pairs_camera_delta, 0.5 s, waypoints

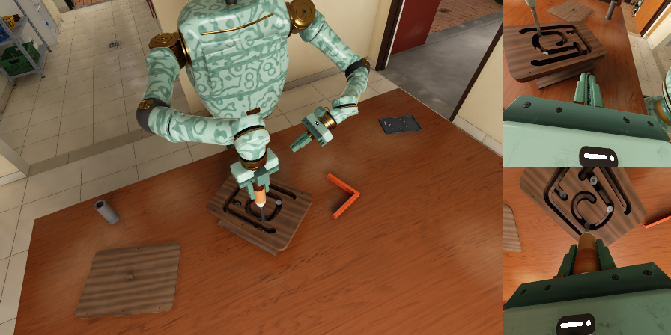R 19 64 748, 11 66 75, 88 -42 23, 34. L 146 -70 939, -76 61 22, -36 -68 64, 2. Base. Camera 840, -11 -65 -75

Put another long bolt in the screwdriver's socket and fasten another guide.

R: position x=+0 y=+3 z=+3 rotation rx=+0.3 ry=+0.2 rz=-0.1 grip=-10 | L: position x=+0 y=+0 z=+0 rotation rx=-0.1 ry=+0.0 rz=-0.1 grip=+2
